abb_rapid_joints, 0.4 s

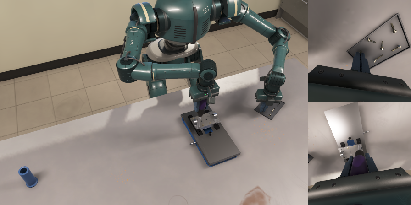R joints 89 31 -83 96 -90 96 -116, 472 -109 196, 1 0 -100, 1 -100 0, 35. L joints 52 49 -64 95 -114 87 -163, 462 264 15, 0 -1 -100, 41 91 -1, 3. Torso joints 356. Base. Camera 1119 -560 1091, -62 23 -75, 35 94 0
T_ROB_R: MoveAbsJ [89.2,30.7,-83.4,95.5,-90.5,96.0,-115.8], vmax, fine, tool0;
T_ROB_R: g_MoveTo 34.6;
T_ROB_L: MoveAbsJ [51.9,48.8,-64.5,95.3,-114.4,87.5,-162.7], vmax, fine, tool0;
T_ROB_L: g_MoveTo 2.7;
Set_torso [356.3];
Set_base [0.0,0.0,0.0];

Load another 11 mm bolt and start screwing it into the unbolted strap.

T_ROB_R: MoveAbsJ [93.5,29.7,-80.8,93.8,-86.4,100.7,-115.8], vmax, fine, tool0;
T_ROB_R: g_MoveTo 0.0;
T_ROB_L: MoveAbsJ [51.9,48.8,-64.5,95.3,-114.5,87.4,-162.7], vmax, fine, tool0;
T_ROB_L: g_MoveTo 0.3;
Set_base [0.0,-0.1,0.0];
